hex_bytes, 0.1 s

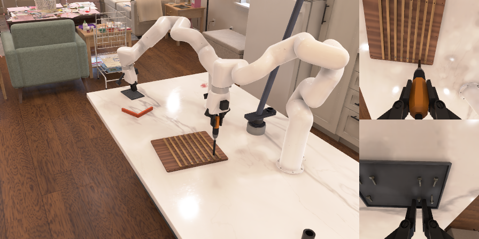R -281 949 2115, 19 97 12, -62 2 79, 11. L 184 765 1359, -1 100 1, 89 1 45, 27. Camera 1740, 1 49 87, 100 -2 0

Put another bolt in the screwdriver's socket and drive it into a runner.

800800800800800800E057FB800809800800800FCB
